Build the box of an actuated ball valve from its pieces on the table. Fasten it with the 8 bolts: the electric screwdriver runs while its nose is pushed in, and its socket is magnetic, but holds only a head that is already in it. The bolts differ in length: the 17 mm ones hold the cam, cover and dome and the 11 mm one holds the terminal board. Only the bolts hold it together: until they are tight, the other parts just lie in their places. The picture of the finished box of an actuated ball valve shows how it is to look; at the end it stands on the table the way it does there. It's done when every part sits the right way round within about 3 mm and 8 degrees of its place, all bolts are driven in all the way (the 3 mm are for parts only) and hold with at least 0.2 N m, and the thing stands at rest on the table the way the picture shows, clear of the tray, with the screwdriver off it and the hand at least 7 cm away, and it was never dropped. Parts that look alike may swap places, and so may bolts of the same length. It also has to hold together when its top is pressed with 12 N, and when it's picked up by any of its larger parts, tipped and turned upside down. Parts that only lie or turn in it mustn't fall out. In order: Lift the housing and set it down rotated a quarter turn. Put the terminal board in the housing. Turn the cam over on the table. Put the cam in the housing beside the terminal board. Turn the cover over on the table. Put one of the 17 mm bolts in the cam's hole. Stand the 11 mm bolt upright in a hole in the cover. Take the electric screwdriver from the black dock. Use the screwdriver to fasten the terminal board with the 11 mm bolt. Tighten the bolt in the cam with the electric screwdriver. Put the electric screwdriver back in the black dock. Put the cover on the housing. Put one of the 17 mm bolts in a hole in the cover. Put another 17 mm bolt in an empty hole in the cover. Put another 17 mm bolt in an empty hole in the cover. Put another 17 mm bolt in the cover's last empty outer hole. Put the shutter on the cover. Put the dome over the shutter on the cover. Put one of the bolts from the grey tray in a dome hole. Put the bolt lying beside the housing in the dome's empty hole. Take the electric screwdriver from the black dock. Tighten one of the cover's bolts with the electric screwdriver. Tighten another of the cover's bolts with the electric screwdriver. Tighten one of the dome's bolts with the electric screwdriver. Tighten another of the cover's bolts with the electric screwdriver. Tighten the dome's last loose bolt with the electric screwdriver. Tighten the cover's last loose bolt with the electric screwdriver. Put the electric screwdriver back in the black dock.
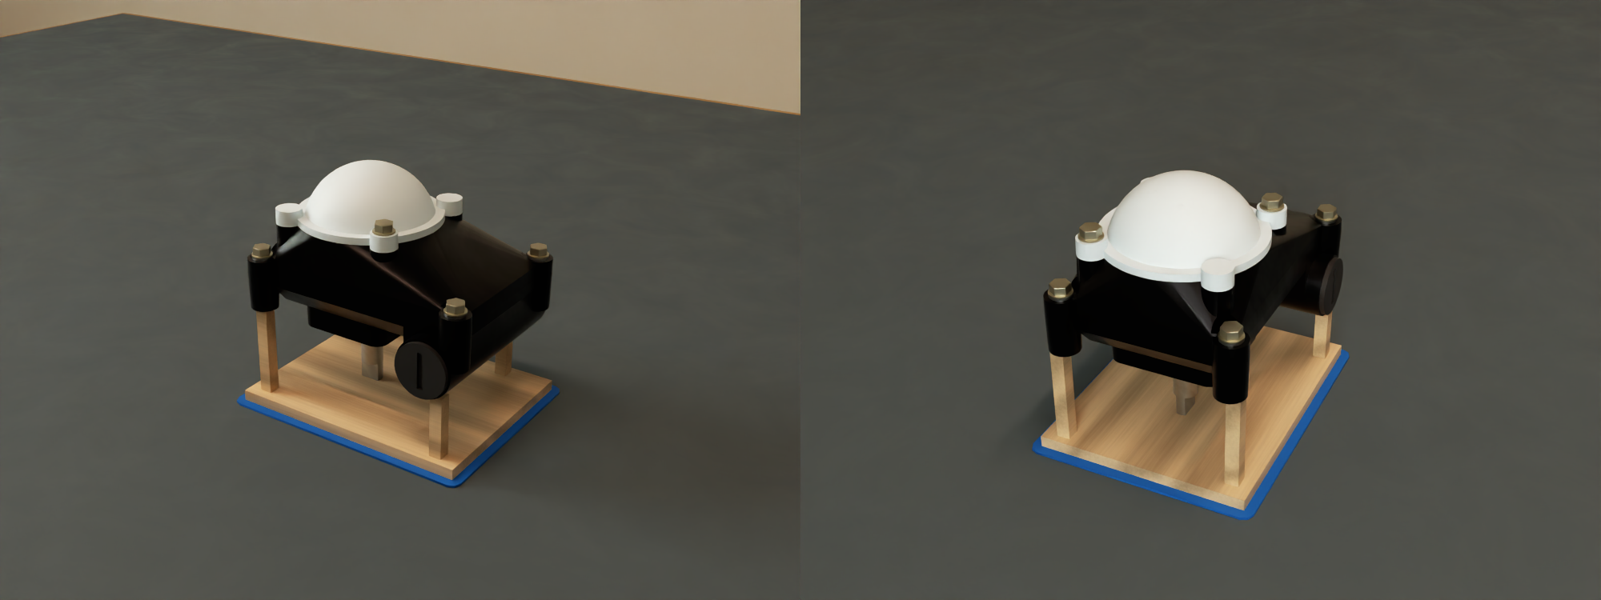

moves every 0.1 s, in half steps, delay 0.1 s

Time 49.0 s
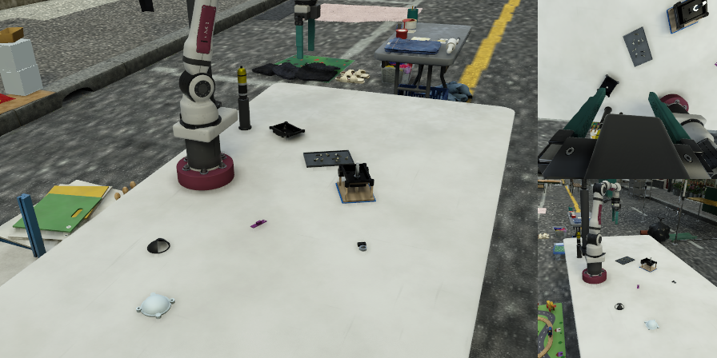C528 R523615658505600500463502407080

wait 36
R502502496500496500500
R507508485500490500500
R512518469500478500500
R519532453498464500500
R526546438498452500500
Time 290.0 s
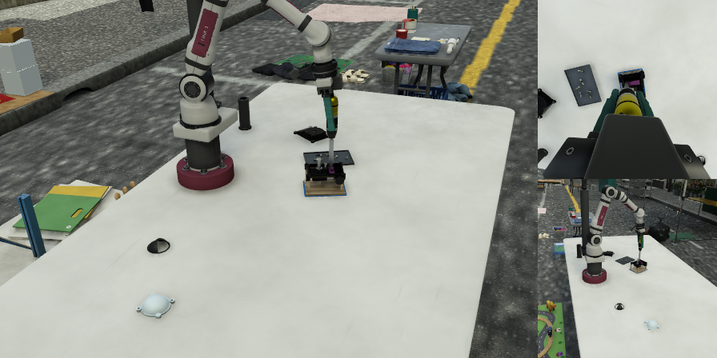C528 R538649597520598497480501402031

R498510500
hold
hold
R500510500
hold
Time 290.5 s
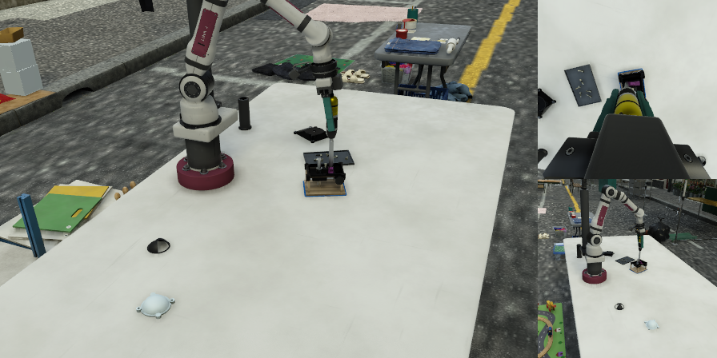C528 R538649597520598497480501402031

hold
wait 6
R498488500
R498460500
R498458500
R500476500
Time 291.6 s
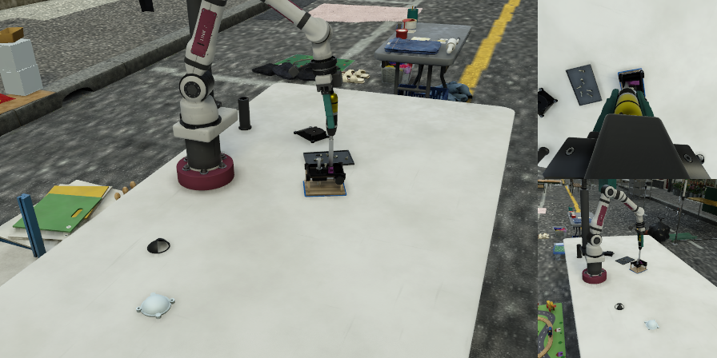C528 R538645597520598497479501402031

hold
hold
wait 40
R500488500
R500474496
R495472486
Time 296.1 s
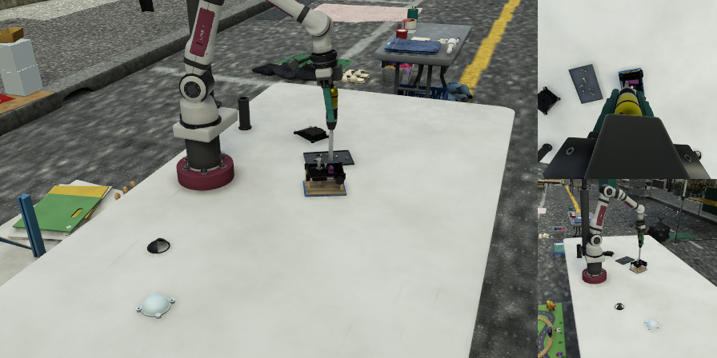C528 R538642597520598497479501402031

R486482475
R486492475
hold
hold
hold
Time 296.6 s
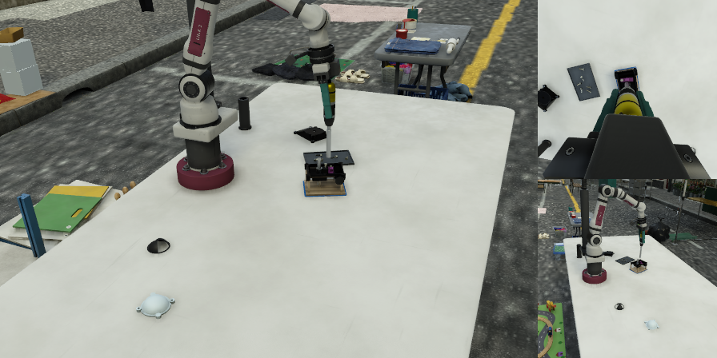C528 R536638593520598498479502402031

R500498500
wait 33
R498504500
R494510502
R492516503
R494520502
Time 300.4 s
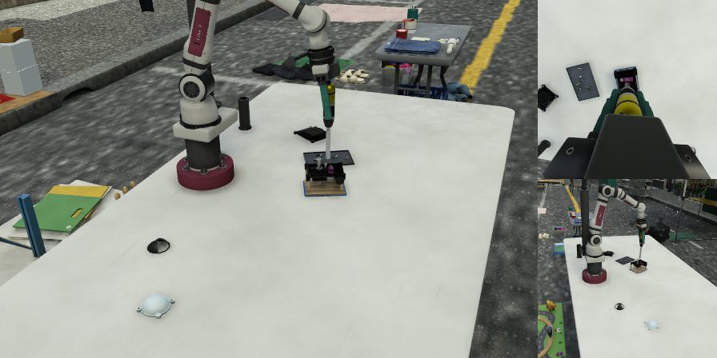C528 R535639593520598497479501402031

R496518500
R498512498
R500506498
hold
R500500500
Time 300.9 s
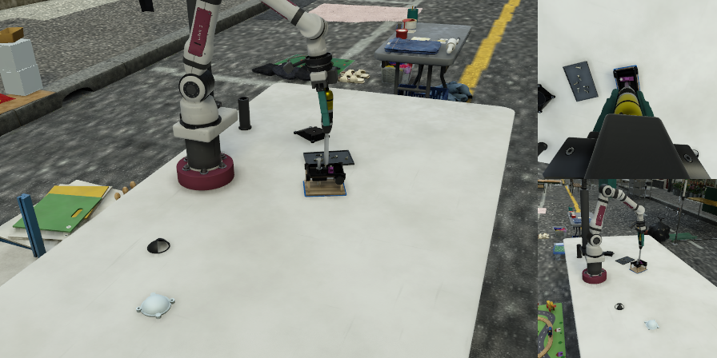C528 R534643593520598497479502402031

hold
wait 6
R500502502
R500504502
R500506502
R500508502
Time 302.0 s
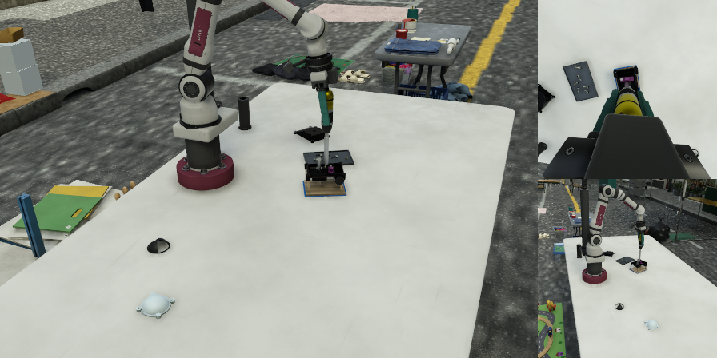C528 R534643593520598497479501402031

hold
R498508502
hold
hold
hold
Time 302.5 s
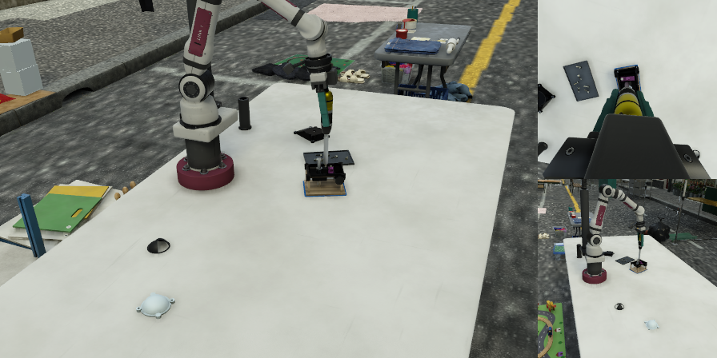C528 R534644594520598498480502402031

hold
R502502500
hold
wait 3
R500500500
R500498500
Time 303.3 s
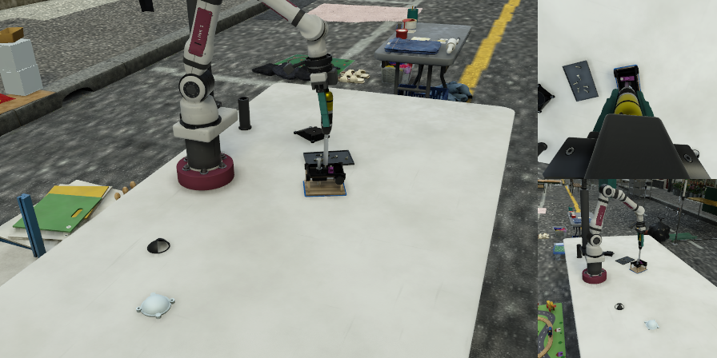C528 R534644594519598497479501402031

R502498500
R502500500
R502502500
R502504500
hold
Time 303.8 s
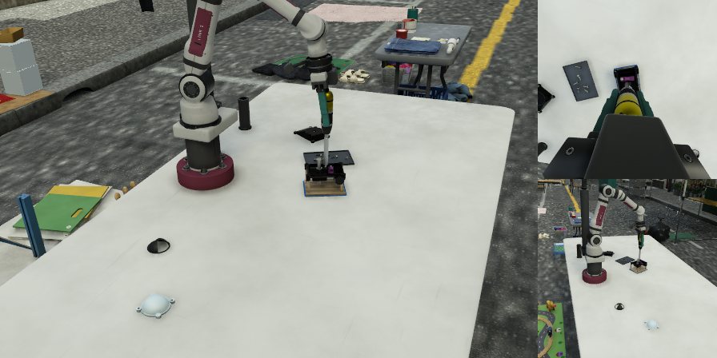C528 R534644594519598497479501402031

R502506500
hold
hold
hold
hold
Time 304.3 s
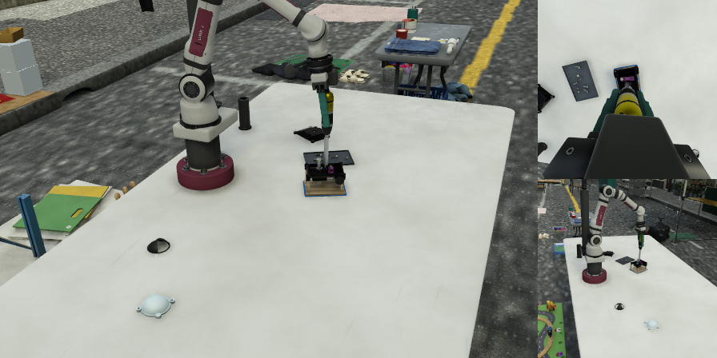C528 R534644594519598497479501402031

hold
hold
hold
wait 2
R500502500
R500500500
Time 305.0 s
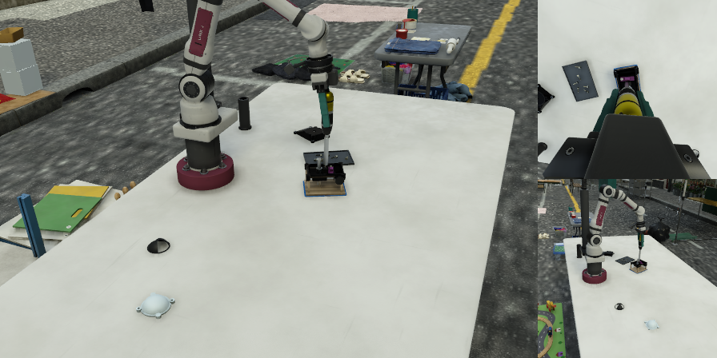C528 R534644594519598497479501402031

R500498500
R500498500
hold
R502500500
R502502500
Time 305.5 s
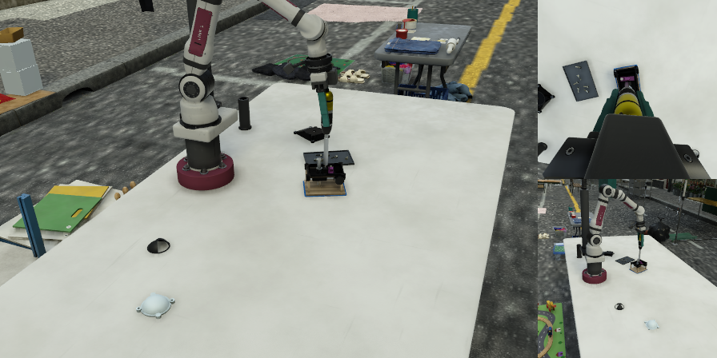C528 R534644594519598497479501402031

hold
R502504502
hold
hold
R500504500
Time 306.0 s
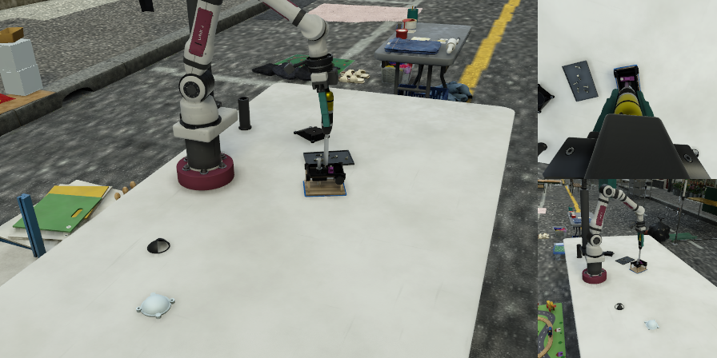C528 R535644594519598497480501402031

hold
hold
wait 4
R502504500
R502506500
R502508500
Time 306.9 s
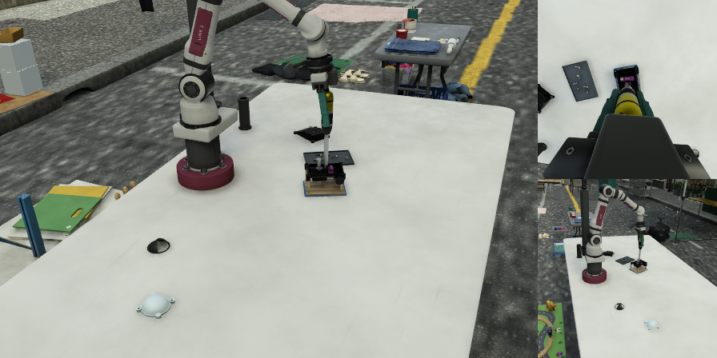C528 R534644594519598497480501402031

hold
R500506500
R500506502
hold
R502506500
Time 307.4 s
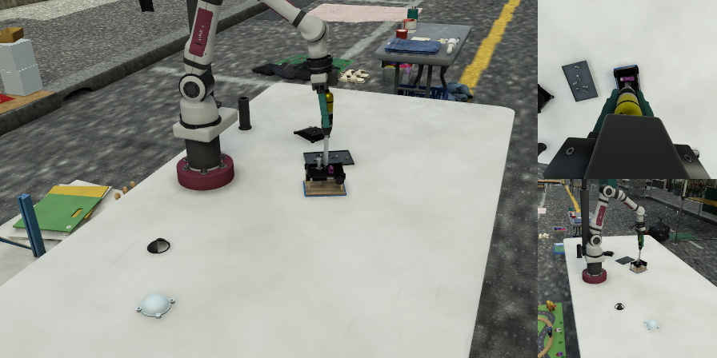C528 R534645594519598497480501402031

R502506500
hold
hold
hold
hold
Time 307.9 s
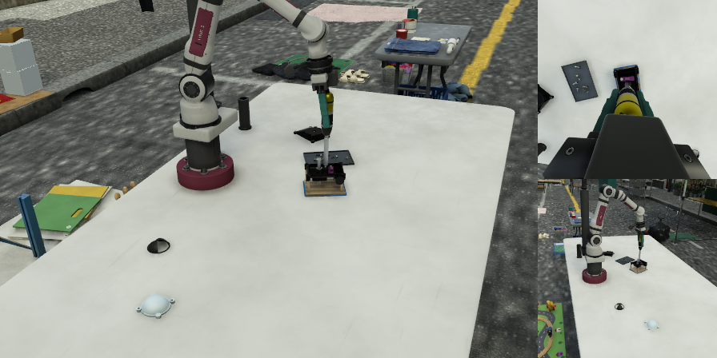C528 R534645594519598497480501402031

hold
hold
R500506500
R500508500
hold
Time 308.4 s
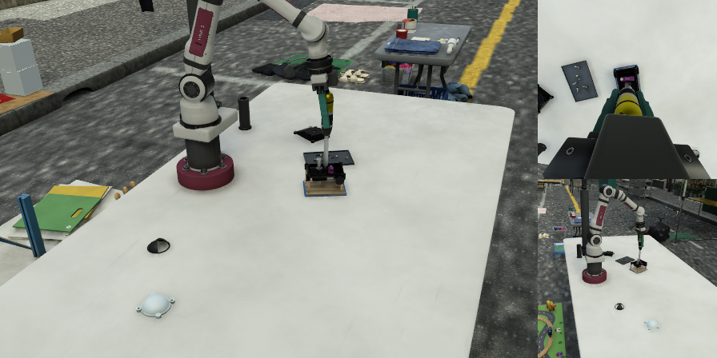C528 R534645594519598497480501402031

hold
R502506502
hold
R502506500
hold
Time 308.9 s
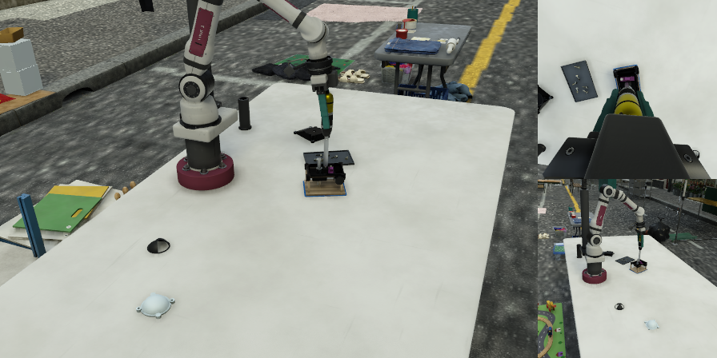C528 R534646594519598497480501402031

hold
hold
hold
hold
hold
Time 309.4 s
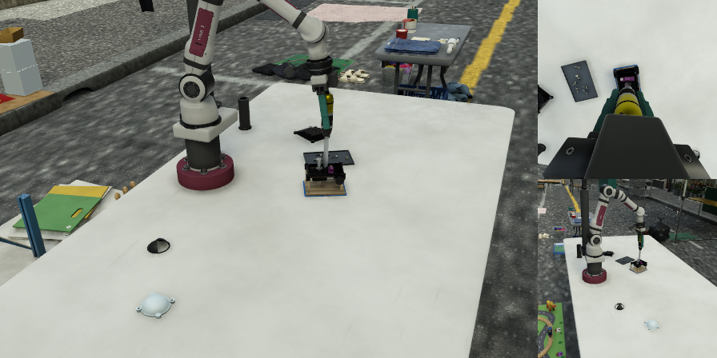C528 R534646594519598497480501402031

hold
hold
R502506502
hold
R500506500
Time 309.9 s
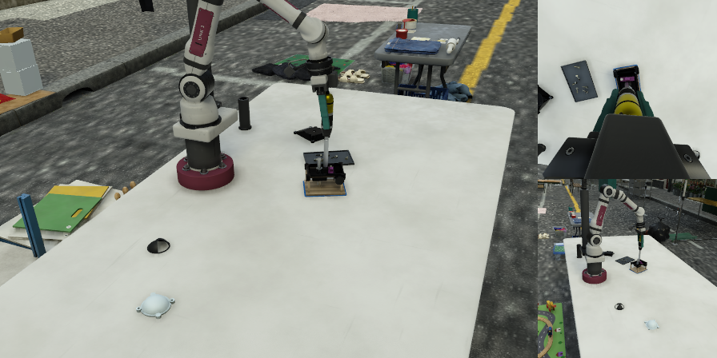C528 R534646594519598497480501402031

R500508500
hold
hold
hold
R502508500
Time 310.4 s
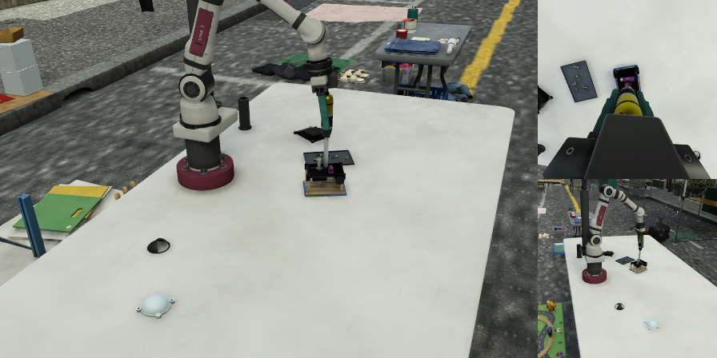C528 R534646594519598497480501402031

hold
hold
R500508502
hold
hold
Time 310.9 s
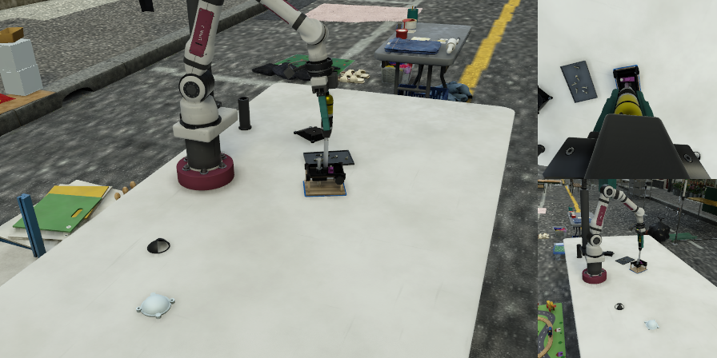C528 R535647594519598497480501402031

hold
R500508500
hold
hold
R500510502
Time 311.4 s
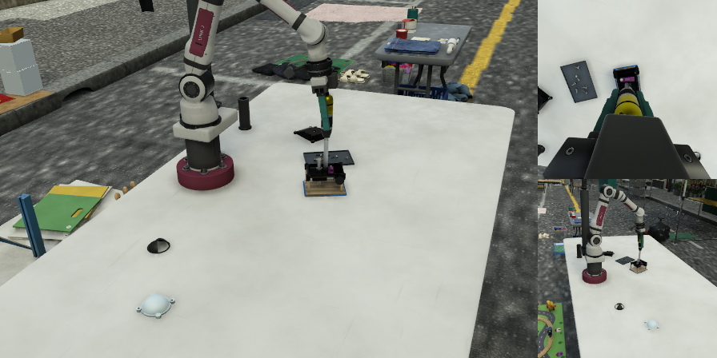C528 R534647594519598497480501402031

hold
hold
R500508500
hold
hold
R500510502
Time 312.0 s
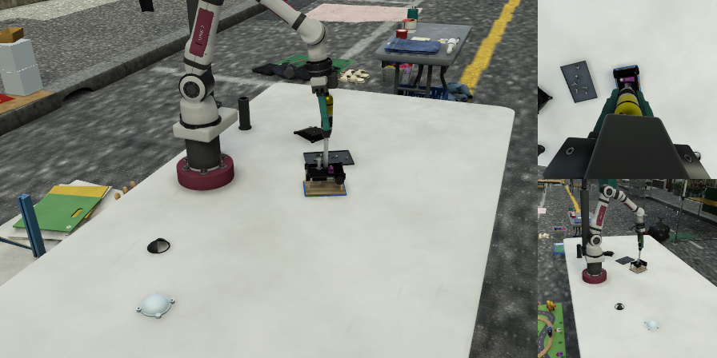C528 R534647594519598497480501402031

hold
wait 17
R500508500
R500488500
R502462500
R502462500
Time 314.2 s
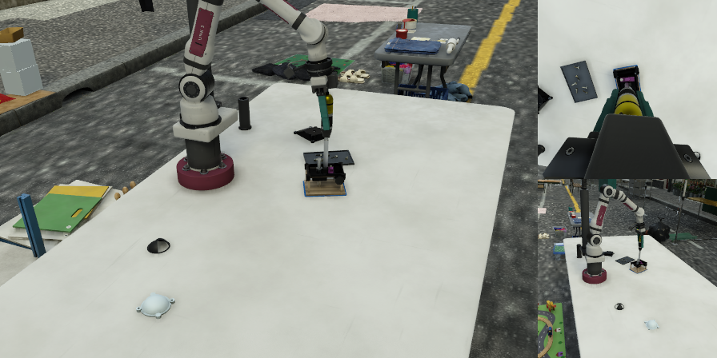C528 R535646594519598497480501402031

R500478500
R500494500
hold
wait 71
R500498502
R503498512502504500500
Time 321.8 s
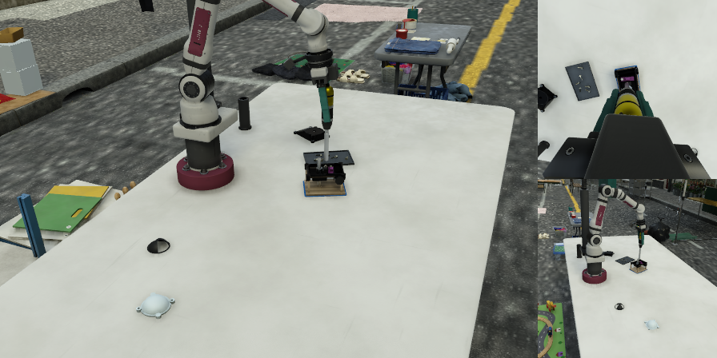C528 R535641594520598497479501402031

R506496528502508502500
R512494551504512506500
R517492573507518508500
R519490593507522508500
R516488607507526508500
